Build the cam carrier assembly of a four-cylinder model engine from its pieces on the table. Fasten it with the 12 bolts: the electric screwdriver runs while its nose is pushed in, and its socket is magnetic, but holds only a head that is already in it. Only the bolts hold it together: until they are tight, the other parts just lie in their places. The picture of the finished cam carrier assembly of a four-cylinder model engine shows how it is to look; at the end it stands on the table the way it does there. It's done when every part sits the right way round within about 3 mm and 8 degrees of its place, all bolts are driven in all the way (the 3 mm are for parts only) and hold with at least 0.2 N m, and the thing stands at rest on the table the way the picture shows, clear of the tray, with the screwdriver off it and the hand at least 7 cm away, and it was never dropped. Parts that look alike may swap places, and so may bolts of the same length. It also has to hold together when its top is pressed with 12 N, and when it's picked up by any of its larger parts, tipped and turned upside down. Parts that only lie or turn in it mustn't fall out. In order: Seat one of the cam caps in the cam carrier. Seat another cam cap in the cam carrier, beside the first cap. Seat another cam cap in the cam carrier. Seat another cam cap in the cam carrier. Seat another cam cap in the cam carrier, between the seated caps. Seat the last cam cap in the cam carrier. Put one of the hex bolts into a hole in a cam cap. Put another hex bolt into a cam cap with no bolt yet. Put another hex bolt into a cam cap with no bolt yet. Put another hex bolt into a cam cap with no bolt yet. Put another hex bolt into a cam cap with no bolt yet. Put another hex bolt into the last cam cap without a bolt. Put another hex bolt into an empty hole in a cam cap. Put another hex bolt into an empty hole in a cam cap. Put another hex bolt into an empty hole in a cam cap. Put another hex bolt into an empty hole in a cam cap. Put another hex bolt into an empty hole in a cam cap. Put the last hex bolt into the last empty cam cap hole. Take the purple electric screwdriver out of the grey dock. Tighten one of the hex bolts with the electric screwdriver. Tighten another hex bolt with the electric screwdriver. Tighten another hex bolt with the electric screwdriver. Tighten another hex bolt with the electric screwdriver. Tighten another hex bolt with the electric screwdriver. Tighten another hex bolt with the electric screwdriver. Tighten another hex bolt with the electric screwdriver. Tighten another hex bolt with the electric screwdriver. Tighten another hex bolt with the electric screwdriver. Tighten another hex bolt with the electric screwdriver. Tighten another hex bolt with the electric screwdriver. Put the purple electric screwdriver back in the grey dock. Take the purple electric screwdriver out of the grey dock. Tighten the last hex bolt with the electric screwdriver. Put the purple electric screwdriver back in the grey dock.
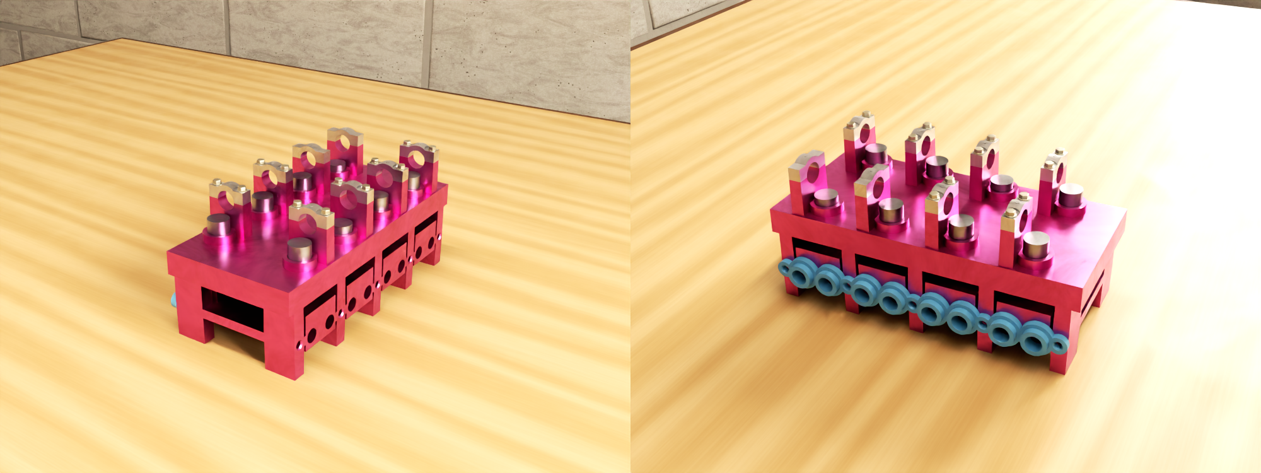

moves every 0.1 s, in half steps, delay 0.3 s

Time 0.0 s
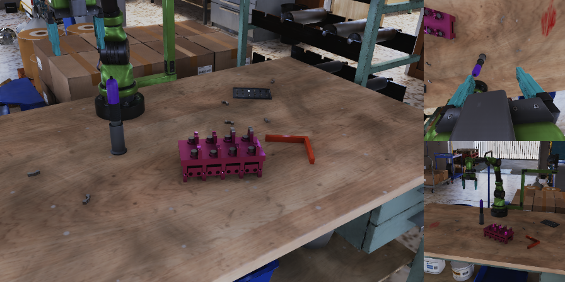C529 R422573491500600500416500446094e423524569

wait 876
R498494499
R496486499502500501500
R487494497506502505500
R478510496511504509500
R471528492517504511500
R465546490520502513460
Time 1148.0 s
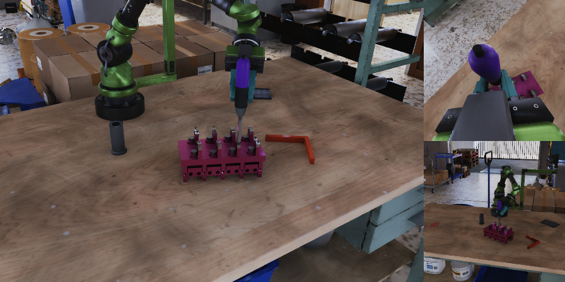C529 R519598478491569428401500513032e461537560

R500502500
hold
hold
R499500502
hold
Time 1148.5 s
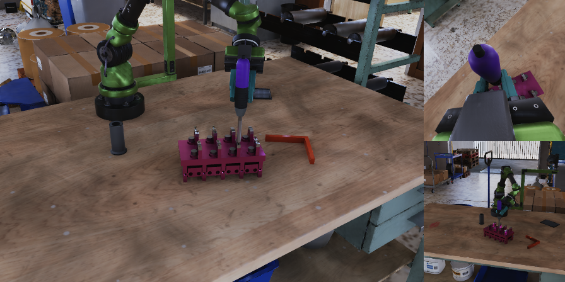C529 R519598478491569428401500513032e461537560

hold
hold
hold
hold
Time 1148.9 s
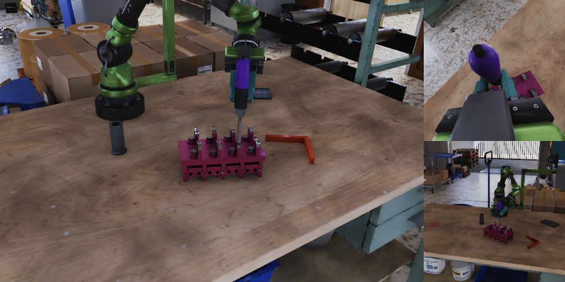C529 R519598479491569428401501513032e461537560

hold
R500502500
R500506500
hold
R499508502
R499510502
hold
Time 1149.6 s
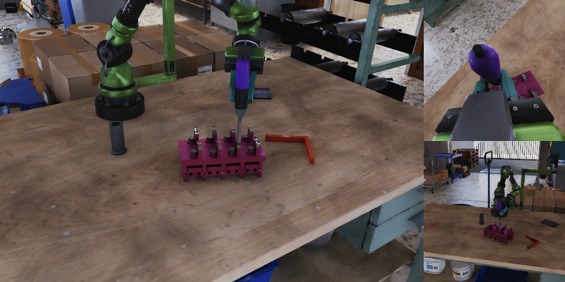C529 R519599479491569428401501513032e461537560

R500510500
hold
hold
hold
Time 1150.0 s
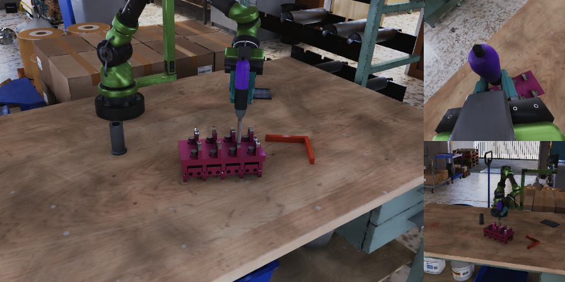C529 R519599479491569428401501513032e461537560

hold
hold
R500508500
hold
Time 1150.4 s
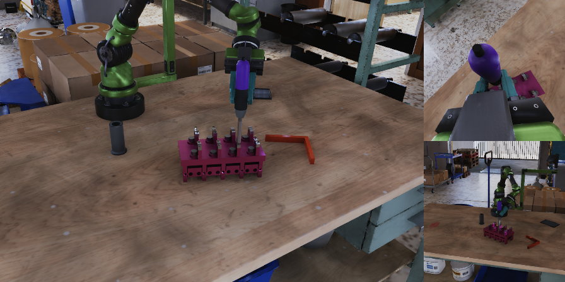C529 R519599479491569428401501513032e461537560

hold
R502508501
hold
hold
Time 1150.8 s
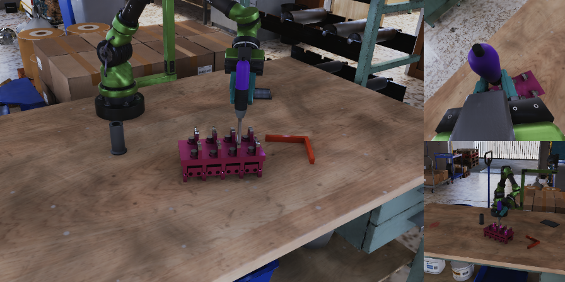C529 R519599479491569428401501513032e461537560

R499508502
hold
hold
R500508500
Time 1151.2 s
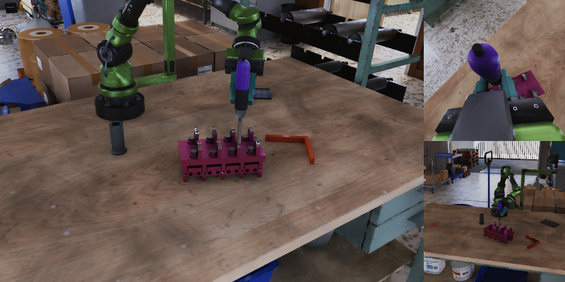C529 R519599479491569428401500513032e461537560

hold
hold
hold
hold
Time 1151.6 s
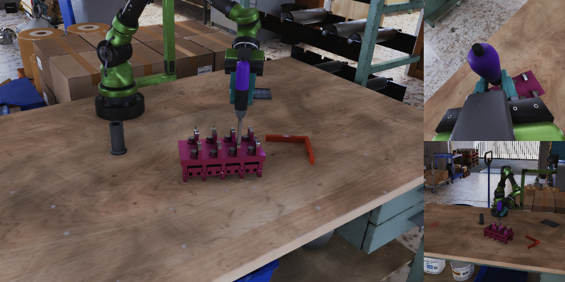C529 R519600479491569428401501513032e461537560

hold
R500508500
hold
hold
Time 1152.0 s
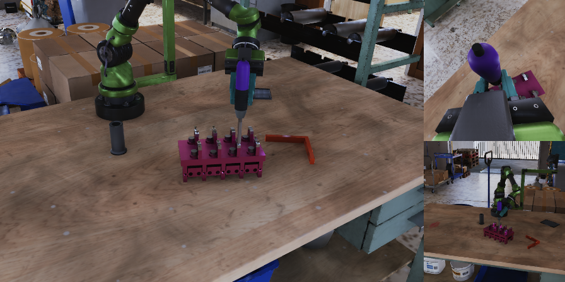C529 R519600479491569428401500513032e461537560

R499508502
hold
hold
hold
